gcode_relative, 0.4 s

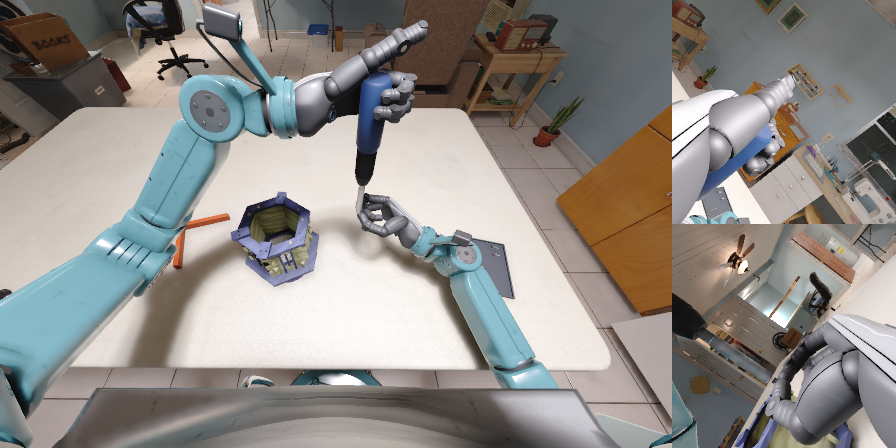R 437 -37 169, -18 97 19, 98 18 2, 0, tips 18 41 106, 19 54 107, 7 45 63. L 397 -86 398, -60 -80 0, -80 60 3, 0, tips 67 -94 80, 22 -45 80, 5 -41 77. Base. Head 0 55. Camera 168 0 524, 57 0 -82, 0 -100 0

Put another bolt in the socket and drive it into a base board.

T1 G91 G1 X0.6 Y0.1 Z3.3
